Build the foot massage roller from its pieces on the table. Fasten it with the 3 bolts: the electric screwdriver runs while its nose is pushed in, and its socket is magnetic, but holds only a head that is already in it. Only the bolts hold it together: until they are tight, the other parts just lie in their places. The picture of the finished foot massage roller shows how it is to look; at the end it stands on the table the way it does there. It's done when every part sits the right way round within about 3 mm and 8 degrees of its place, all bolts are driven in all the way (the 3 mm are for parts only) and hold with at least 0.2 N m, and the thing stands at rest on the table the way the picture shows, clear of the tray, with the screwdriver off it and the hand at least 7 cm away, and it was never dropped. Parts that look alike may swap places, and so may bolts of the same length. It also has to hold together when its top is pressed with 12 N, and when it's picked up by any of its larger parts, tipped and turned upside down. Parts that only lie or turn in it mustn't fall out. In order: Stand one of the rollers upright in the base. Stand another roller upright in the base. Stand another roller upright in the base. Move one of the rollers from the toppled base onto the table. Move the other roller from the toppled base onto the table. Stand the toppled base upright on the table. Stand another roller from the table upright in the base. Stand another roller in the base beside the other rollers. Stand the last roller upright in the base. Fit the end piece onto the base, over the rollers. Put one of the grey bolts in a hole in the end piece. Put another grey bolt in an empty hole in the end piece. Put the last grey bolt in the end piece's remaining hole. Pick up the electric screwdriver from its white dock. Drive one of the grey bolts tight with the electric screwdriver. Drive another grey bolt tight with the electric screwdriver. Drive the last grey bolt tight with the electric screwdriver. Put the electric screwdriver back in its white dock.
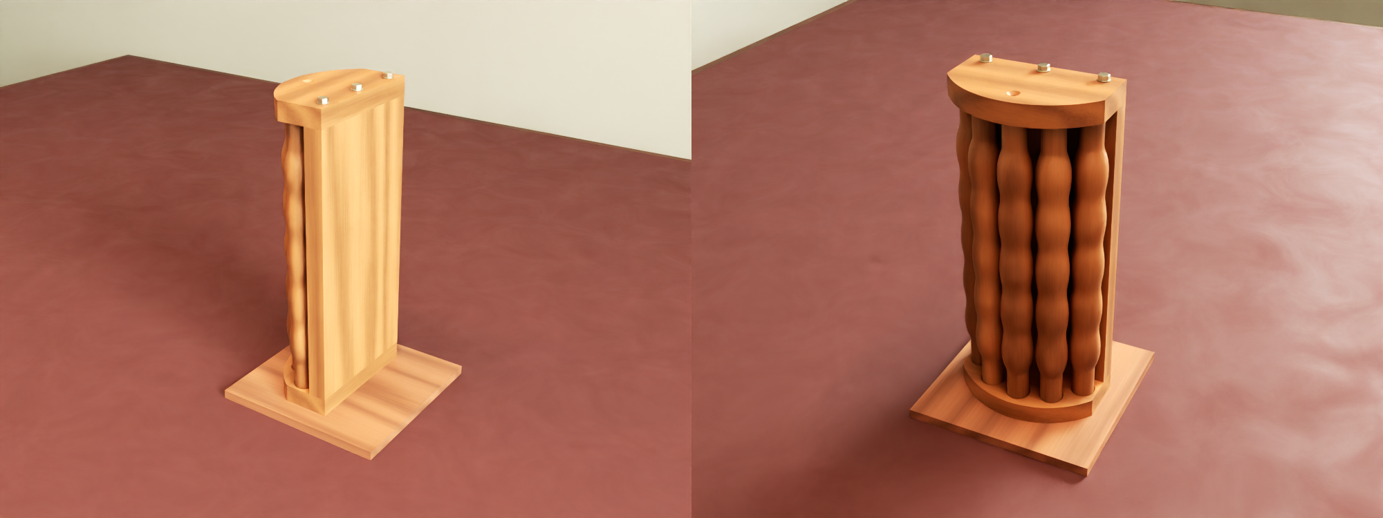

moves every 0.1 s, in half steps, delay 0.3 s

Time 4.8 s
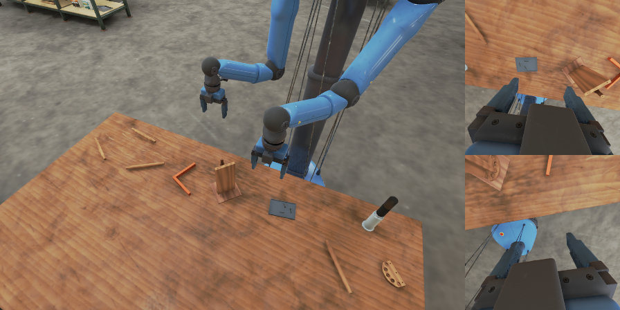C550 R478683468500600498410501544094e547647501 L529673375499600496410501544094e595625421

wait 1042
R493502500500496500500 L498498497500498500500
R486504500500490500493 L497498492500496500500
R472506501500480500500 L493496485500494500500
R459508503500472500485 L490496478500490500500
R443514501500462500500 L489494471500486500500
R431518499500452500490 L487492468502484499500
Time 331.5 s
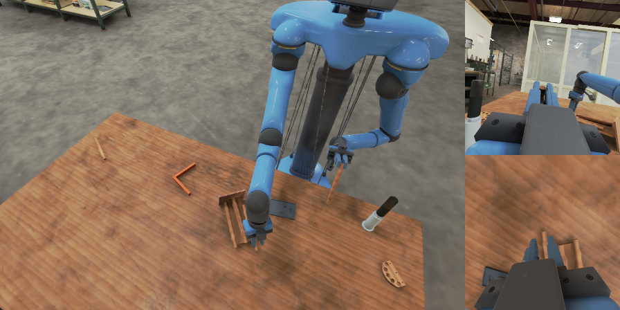C550 R521728333507598481404501474021e537679420 L604683391468459415406503534013e697715464

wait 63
R500506500
R497512499
R497524499
R497534499503502501500
R499532498
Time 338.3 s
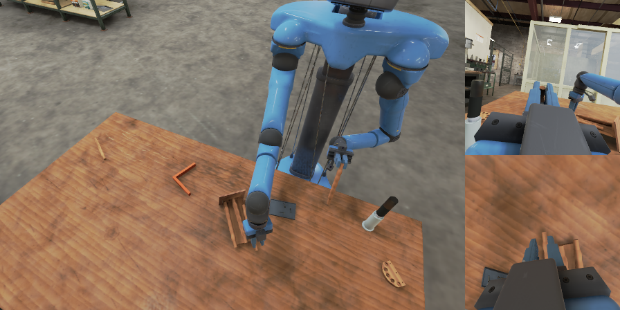C550 R521729333507598481404501474021e537679420 L604683391468459415406503534013e697715464

R499522498
R499514498
R497510499
R497510499
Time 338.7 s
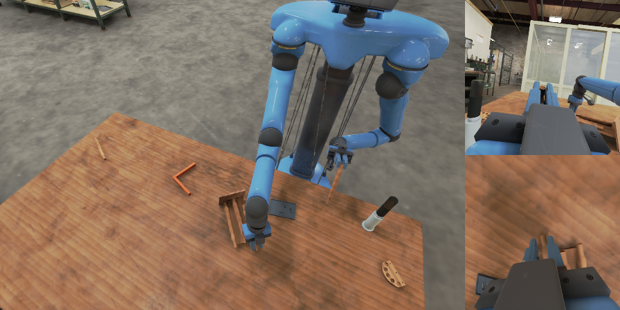C550 R520736332506598482403502475021e537677419 L603683391468459415406503534013e697715464

R499512498
R502510499
R502508499
R500506500
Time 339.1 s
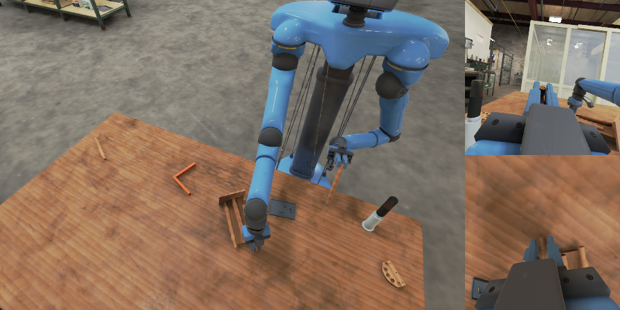C550 R520738332506598482403501475021e537677419 L604683391468459415406503534013e697715464

hold
R498502501
R500500500500500500478
hold
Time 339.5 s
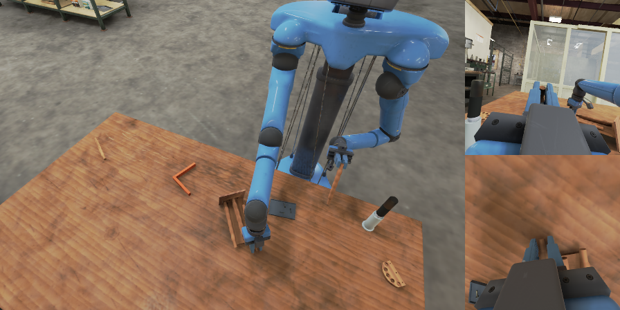C550 R520740332506598482403501475021e537676418 L604683391468459415406503534013e697715464

hold
hold
hold
hold
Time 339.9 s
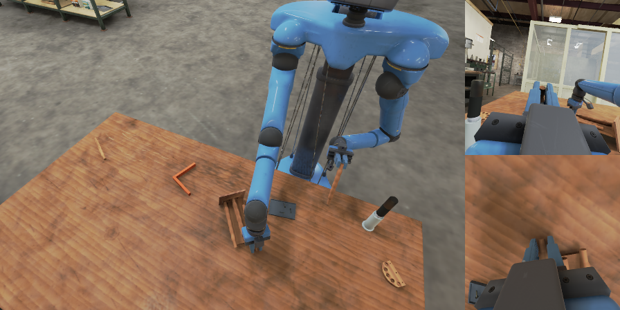C550 R520740332506598482403501475014e537676418 L604683391468459415406503534013e697715464

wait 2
R500498500
R500492500
R500482500
R498470501
R498460501
R501452502
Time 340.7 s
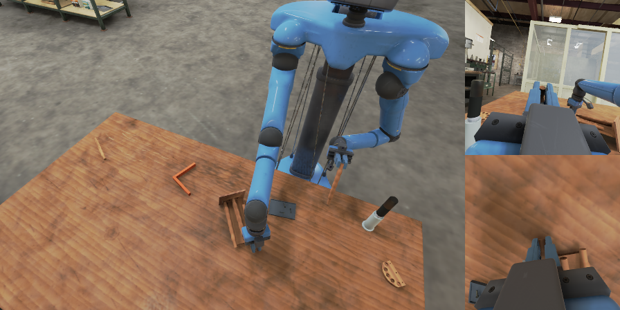C550 R520740332506598482403501475014e537676418 L604683391468459415406503534013e697715464

R501450502
R500454500
R499460498
R500474500
